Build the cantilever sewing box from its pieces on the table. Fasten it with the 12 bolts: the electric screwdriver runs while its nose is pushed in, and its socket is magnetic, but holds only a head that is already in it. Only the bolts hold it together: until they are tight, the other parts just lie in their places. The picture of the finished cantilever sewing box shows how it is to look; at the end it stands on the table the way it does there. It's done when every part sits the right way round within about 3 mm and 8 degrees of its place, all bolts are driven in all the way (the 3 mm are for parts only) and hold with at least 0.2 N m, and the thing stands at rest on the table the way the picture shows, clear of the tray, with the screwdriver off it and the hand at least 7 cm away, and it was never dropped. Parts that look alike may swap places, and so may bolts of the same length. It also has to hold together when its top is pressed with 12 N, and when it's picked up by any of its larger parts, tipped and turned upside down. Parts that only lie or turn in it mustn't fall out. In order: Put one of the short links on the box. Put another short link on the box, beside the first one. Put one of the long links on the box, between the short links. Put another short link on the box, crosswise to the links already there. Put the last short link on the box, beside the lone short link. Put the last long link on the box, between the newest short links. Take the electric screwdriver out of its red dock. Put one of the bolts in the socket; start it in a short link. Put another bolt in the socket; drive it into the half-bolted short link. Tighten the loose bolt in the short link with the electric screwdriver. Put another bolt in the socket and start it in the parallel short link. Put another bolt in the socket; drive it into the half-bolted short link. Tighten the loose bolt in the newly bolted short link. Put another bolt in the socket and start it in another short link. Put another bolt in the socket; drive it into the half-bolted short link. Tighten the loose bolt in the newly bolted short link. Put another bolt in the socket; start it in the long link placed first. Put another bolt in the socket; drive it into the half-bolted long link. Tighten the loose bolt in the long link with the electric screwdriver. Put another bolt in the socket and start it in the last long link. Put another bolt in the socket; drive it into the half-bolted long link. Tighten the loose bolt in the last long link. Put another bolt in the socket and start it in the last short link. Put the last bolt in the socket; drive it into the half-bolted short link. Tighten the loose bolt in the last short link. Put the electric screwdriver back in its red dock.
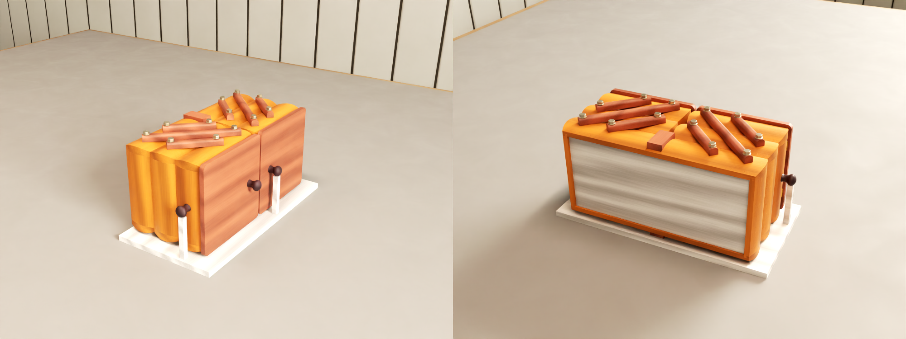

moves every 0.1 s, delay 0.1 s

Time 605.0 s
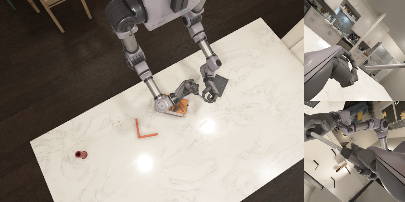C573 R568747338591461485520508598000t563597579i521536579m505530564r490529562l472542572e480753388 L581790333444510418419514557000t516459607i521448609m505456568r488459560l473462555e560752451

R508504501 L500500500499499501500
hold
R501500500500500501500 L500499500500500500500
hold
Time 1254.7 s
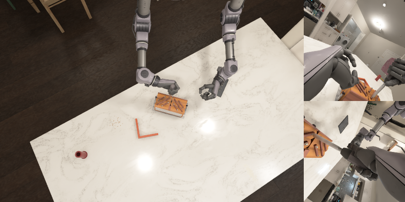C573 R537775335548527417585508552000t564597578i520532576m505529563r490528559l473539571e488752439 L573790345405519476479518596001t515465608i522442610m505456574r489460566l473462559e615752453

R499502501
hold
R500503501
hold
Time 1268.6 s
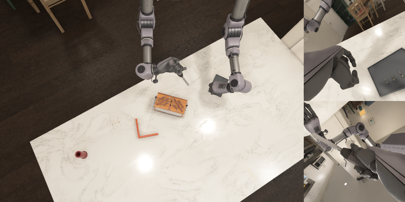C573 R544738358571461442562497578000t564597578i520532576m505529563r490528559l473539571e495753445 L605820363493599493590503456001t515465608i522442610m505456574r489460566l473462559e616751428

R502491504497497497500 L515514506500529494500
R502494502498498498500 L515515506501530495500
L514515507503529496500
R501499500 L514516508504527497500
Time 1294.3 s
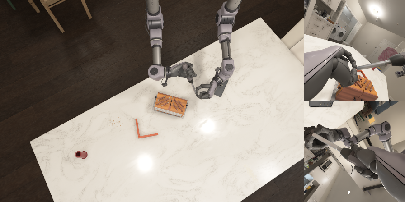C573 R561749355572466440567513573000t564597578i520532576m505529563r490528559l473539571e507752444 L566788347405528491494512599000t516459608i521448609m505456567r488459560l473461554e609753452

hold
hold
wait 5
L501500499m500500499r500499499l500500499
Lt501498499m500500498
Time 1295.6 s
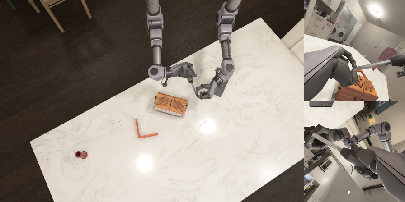C573 R561749355572466440567513573000t564596578i520532576m505529563r490528559l473539571e507752444 L566789346405528491494513599000t516459608i521447609m505456566r488458559l473461554e609753451

L502502499m500500502r500501501l500500501
L501503499t500499500
L501503499i500502499
L501502499m500500501r500500501
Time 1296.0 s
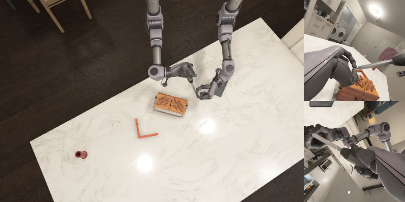C573 R561749355572466440567513573000t564596578i520532576m505529563r490528559l473539571e507752444 L567790346405528491494513599000t517460608i521447609m505456568r488459560l473461554e610753451

Ll500500501
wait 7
Lr500500501
hold
hold
hold
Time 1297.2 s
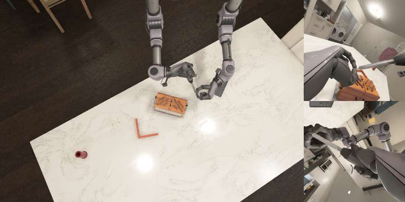C573 R561749355572466440567513573000t564596578i520532576m505529563r490528559l473539571e507752444 L567790346405528491494513599000t516460608i521447609m505456568r489459562l473461555e610753450

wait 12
L500501500t500499499
L501502499t500499500i500501500
Lt500501500i500499500
L504501498
L508500499t500502500i500498500m500500501
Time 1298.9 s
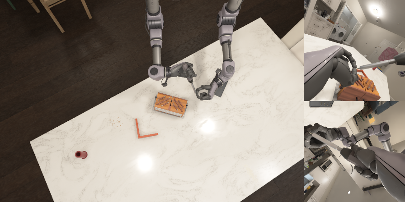C573 R561749355572466440567513573000t564596578i520532576m505529563r490528559l473539571e507752444 L567790346405528491494512599000t516459608i521448609m505456568r489459562l473461555e610753450

L512499499500502499500t499503500i500497500m500500502r500501502l500501502
L512497499501503498500t499502500i500498500m500500504r500501503l500501503
R497500497502501501500 L509496497503505497500t499503500i500497500m500500504r500501503l500501503
R491502494503502502500 L504496496505507496500r500500502
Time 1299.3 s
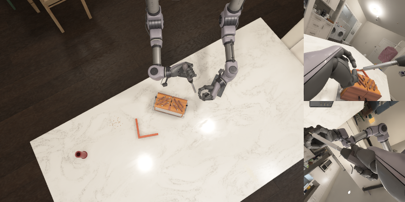C573 R561749355572466440567513573000t564596578i520532576m505529563r490528559l473539571e507752444 L572790345405530494497512599000t516462608i522444609m505456571r489460564l473462558e615753448

R483506488506504505500 L501497495504507495500t500502500i500498500m500500502l500500501
R476511483508506507500 L500497496503506496500r500500501l500500501
R468514479511507508500 L500498498502504498500t500501500
R464515475513508509500
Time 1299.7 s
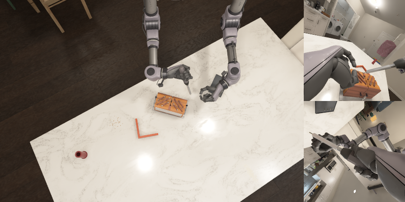C573 R553753349570477432571512570000t564596578i520532576m505529563r490528559l473539571e498753442 L572789344407536505507506600000t515464608i522442609m505456574r489460566l473462559e615753444

R463514473513509509500
R463514473513509510500
R463514473514509510500
R463513473514509510500
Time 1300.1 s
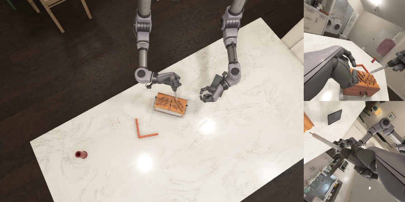C573 R539760339564497423577509564000t564596578i520532576m505529563r490528559l473539571e488752438 L572789344407536505508506600001t515465608i522442609m505456574r489460566l473462559e615753444

R464514474513509509500
R465515475512508509500
R472516480509507507500
R481514487506505505500
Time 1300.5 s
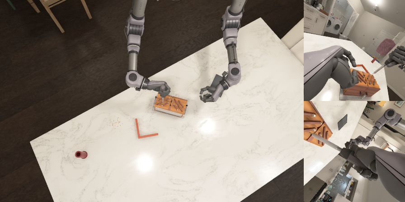C573 R523767328554519418583508556000t564596578i520532576m505529563r490528559l473539571e477749431 L572789344407536505508506600001t515465608i522442609m505456574r489460566l473462559e615753444

R491511494504503503500
R496507498
hold
hold
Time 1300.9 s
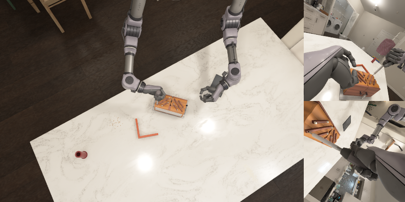C573 R517772324549526417585509552000t564596578i520532576m505529563r490528559l473539571e475748428 L572789344407536505508506600001t515465608i522442609m505456574r489460566l473462559e615753444

hold
hold
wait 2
R500500499501500500500
hold
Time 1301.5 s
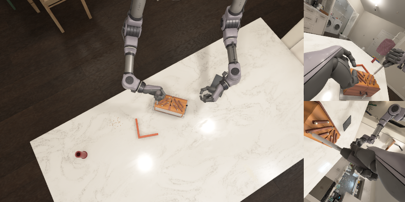C573 R517772324549526417585509552000t564596578i520532576m505529563r490528559l473539571e475748428 L572789344407536505508506600001t515465608i522442609m505456574r489460566l473462559e615753444

hold
hold
hold
hold
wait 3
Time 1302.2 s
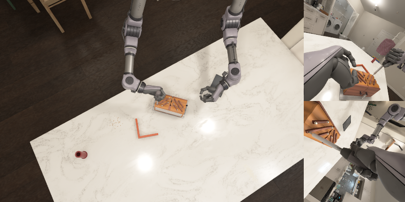C573 R517772324549526417585509552000t564596578i520532576m505529563r490528559l473539571e475748428 L572789344407536505508506600001t515465608i522442609m505456574r489460566l473462559e615753444

hold
hold
hold
hold
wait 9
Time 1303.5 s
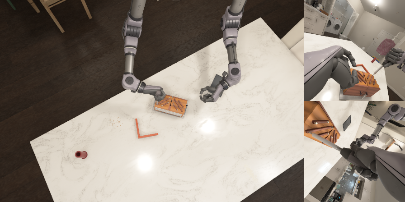C573 R517772324549526417585509552000t564596578i520532576m505529563r490528559l473539571e475748428 L572789344407536505508506600001t515465608i522442609m505456574r489460566l473462559e615753444

hold
hold
hold
hold
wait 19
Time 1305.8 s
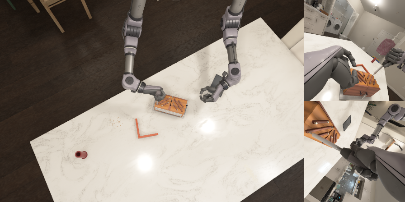C573 R517772324549526417585509552000t564596578i520532576m505529563r490528559l473539571e475748428 L572789344407536505508506600001t515465608i522442609m505456574r489460566l473462559e615753444

hold
hold
hold
hold
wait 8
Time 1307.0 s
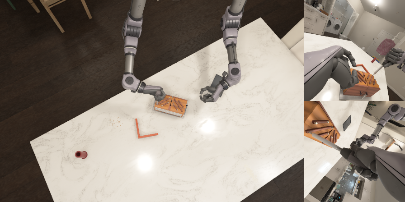C573 R517772324549526417585509552000t564596578i520532576m505529563r490528559l473539571e475748428 L572789344407536505508506600001t515465608i522442609m505456574r489460566l473462559e615753444

hold
hold
hold
hold
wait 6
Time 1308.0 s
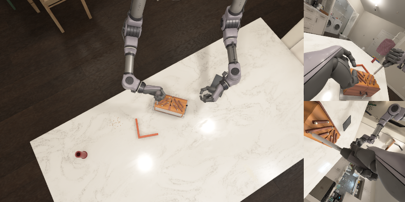C573 R517772324549526417585509552000t564596578i520532576m505529563r490528559l473539571e475748428 L572789344407536505508506600001t515465608i522442609m505456574r489460566l473462559e615753444

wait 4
R500500500
R500503501
R500504501
R500502500
R500499499
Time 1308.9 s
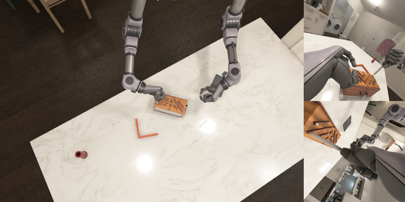C573 R518773325549526417585508552000t564596578i520532576m505529563r490528559l473539571e475749428 L572789344407536505508506600001t515465608i522442609m505456574r489460566l473462559e615753444

R499498499
hold
hold
hold
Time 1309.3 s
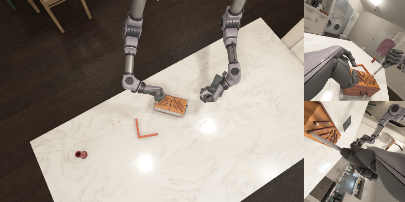C573 R517773324549526417585508552000t564596578i520532576m505529563r490528559l473539571e475748428 L572789344407536505508506600001t515465608i522442609m505456574r489460566l473462559e615753444

hold
hold
hold
hold
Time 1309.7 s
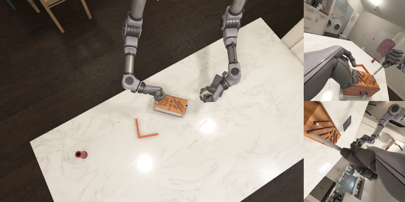C573 R517773324549526417585508552000t564596578i520532576m505529563r490528559l473539571e475748428 L572789344407536505508506600001t515465608i522442609m505456574r489460566l473462559e615753444

hold
hold
hold
hold
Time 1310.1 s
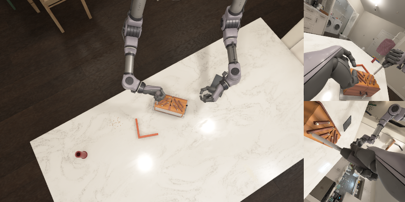C573 R517773324549526417585508552000t564596578i520532576m505529563r490528559l473539571e475748428 L572789344407536505508506600001t515465608i522442609m505456574r489460566l473462559e615753444

hold
hold
hold
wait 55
R501503500
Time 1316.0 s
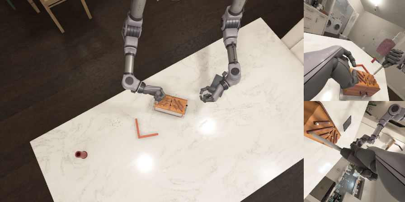C573 R517773324549526417585508552000t564596578i520532576m505529563r490528559l473539571e475748428 L572789344407536505508506600001t515465608i522442609m505456574r489460566l473462559e615753444

R502508500
R501507500
R500502500
R499501500
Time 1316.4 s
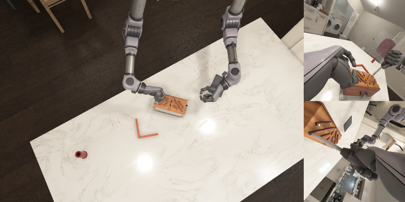C573 R518775324549526417585509552000t564596578i520532576m505529563r490528559l473539571e476749428 L572789344407536505508506600001t515465608i522442609m505456574r489460566l473462559e615753444

hold
R499501501 L500500500
hold
hold
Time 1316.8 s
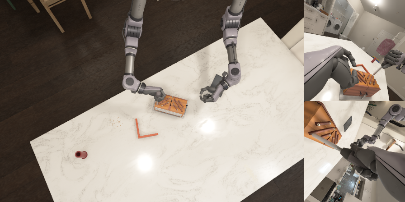C573 R518775324549527417585509552000t564596578i520532576m505529563r490528559l473539571e476749428 L572789344407536505508506600001t515465608i522442609m505456574r489460566l473462559e615753444

hold
hold
hold
hold
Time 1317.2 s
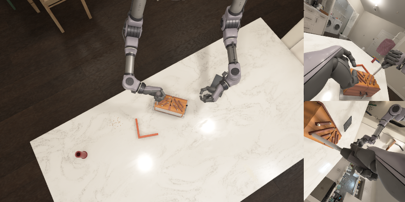C573 R518775324549526417585508552000t564596578i520532576m505529563r490528559l473539571e476749428 L572789344407536505508506600001t515465608i522442609m505456574r489460566l473462559e615753444

hold
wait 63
R500502501
R500503501
R500504501
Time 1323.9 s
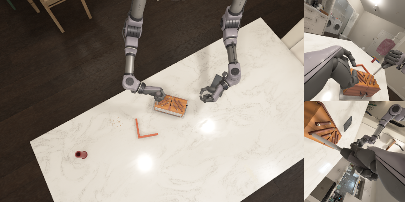C573 R518775324549526417585508552000t564596578i520532576m505529563r490528559l473539571e476749428 L572789344407536505508506600001t515465608i522442609m505456574r489460566l473462559e615753444

hold
R500503501
R500504501
R499504501
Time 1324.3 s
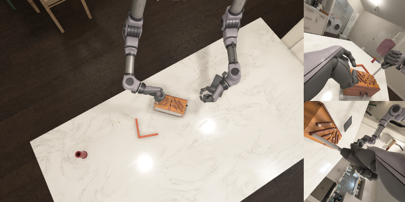C573 R518775324549527417585509552000t564596578i520532576m505529563r490528559l473539571e476749428 L572789344407536505508506600001t515465608i522442609m505456574r489460566l473462559e615753444

hold
hold
R500503501
hold
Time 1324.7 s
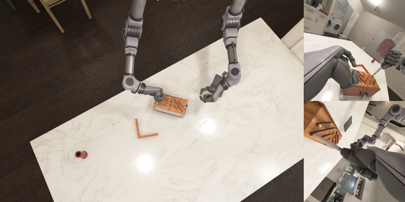C573 R518775324549527417585508552000t564597578i520532576m505529563r490528559l473539571e476749428 L572789344407536505508506600001t515465608i522442609m505456574r489460566l473462559e615753444

R500504500
hold
R500503501
hold
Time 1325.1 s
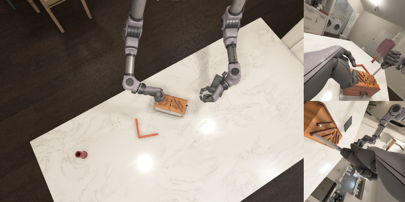C573 R518776324549527417585508552000t564597578i520532576m505529563r490528559l473539571e476749427 L572789344407536505508506600001t515465608i522442609m505456574r489460566l473462559e615753444

hold
hold
R500503501
hold
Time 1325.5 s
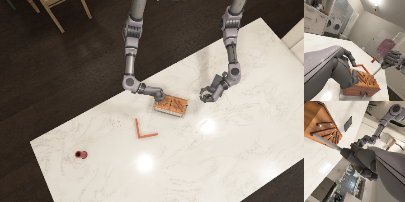C573 R518776324549527417585508552000t564597578i520532576m505529563r490528559l473539571e476749427 L572789344407536505508506600001t515465608i522442609m505456574r489460566l473462559e615753444

R500503501
hold
R500504501
hold
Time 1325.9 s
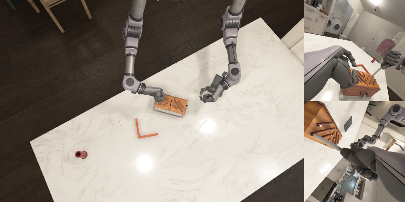C573 R518776324549527417585508552000t564597578i520532576m505529563r490528559l473539571e476749427 L572789344407536505508506600001t515465608i522442609m505456574r489460566l473462559e615753444

hold
hold
R499504501
hold
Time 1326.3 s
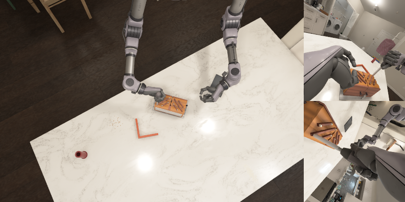C573 R518776324549527417585508552000t564597578i520532576m505529563r490528559l473539571e476749427 L572789344407536505508506600001t515465608i522442609m505456574r489460566l473462559e615753444

hold
R499504502
hold
R500504501
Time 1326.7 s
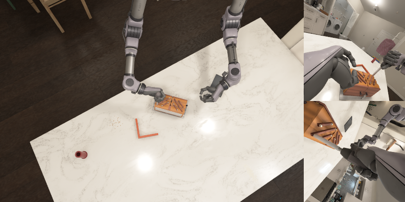C573 R517776324549527417585508552000t564597578i520532576m505529563r490528559l473539571e476749427 L572789344407536505508506600001t515465608i522442609m505456574r489460566l473462559e615753444

hold
R500504501
hold
R500504502
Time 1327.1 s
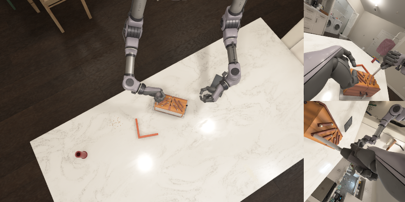C573 R518777324549527417585508552000t564597578i520532576m505529563r490528559l473539571e476749427 L572789344407536505508506600001t515465608i522442609m505456574r489460566l473462559e615753444

hold
hold
hold
hold
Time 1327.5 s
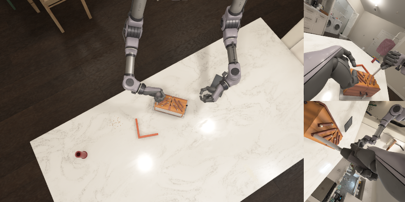C573 R518777324549527417585508552000t564597578i520532576m505529563r490528559l473539571e476749427 L572789344407536505508506600001t515465608i522442609m505456574r489460566l473462559e615753444

hold
hold
hold
hold
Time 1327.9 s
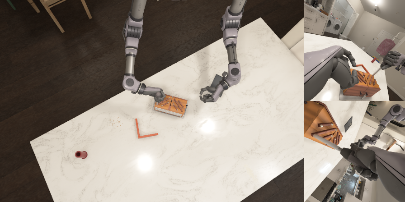C573 R518777324549527417585508552000t564597578i520532576m505529563r490528559l473539571e476749427 L572789344407536505508506600001t515465608i522442609m505456574r489460566l473462559e615753444

hold
hold
hold
hold
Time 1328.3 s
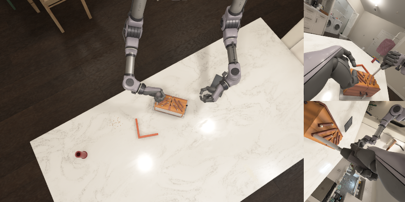C573 R518777324549527417585508552000t564597578i520532576m505529563r490528559l473539571e476749427 L572789344407536505508506600001t515465608i522442609m505456574r489460566l473462559e615753444

hold
hold
hold
hold
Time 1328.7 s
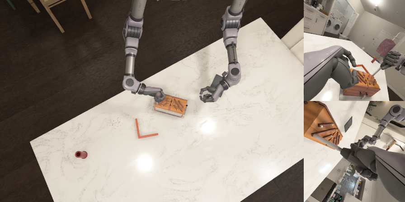C573 R518777324549527417585508553000t564597578i520532576m505529563r490528559l473539571e476749427 L572789344407536505508506600001t515465608i522442609m505456574r489460566l473462559e615753444

hold
hold
hold
hold
